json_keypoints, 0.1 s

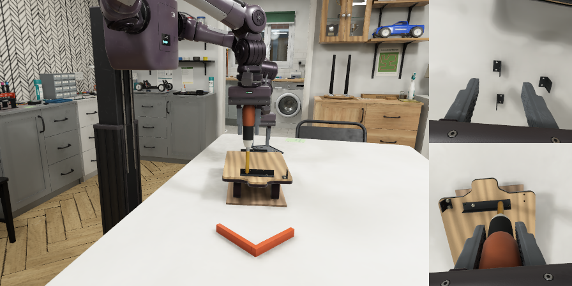R 492 -277 219, 1 0 -100, -98 -20 -1, 34. L 477 86 92, 0 0 -100, -96 -26 0, 50. Base. Camera 633 -1108 395, -27 93 -25, 96 28 1
{"right": {"points": [491.1, -277.4, 338.6, 518.7, -271.9, 218.8, 465.3, -282.5, 218.4]}, "left": {"points": [477.2, 86.7, 212.5, 443.5, 77.1, 92.5, 511.1, 95.7, 92.5]}, "base": [0.0, 0.0, 0.000]}

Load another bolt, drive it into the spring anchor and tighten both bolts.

{"right": {"points": [490.7, -277.4, 346.1, 501.3, -275.9, 226.1, 481.2, -279.9, 226.0]}, "left": {"points": [477.0, 86.6, 212.5, 443.4, 77.0, 92.4, 511.0, 95.6, 92.5]}, "base": [0.0, -0.1, 0.000]}
